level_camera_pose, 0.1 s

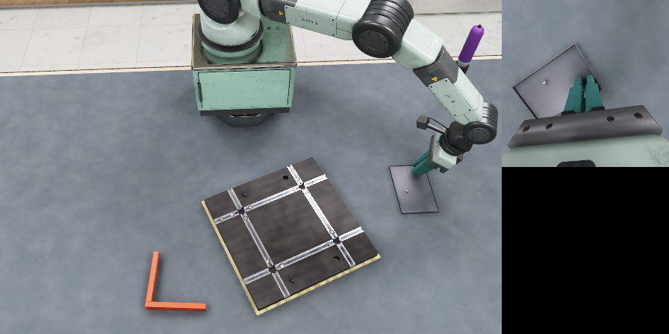R 440 1051 753, -33 94 11, 32 0 95, 9. Camera 1071, 0 81 58, 100 0 0
R610763438467594511532500595009

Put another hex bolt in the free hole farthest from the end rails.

R610763438467594511532500595012
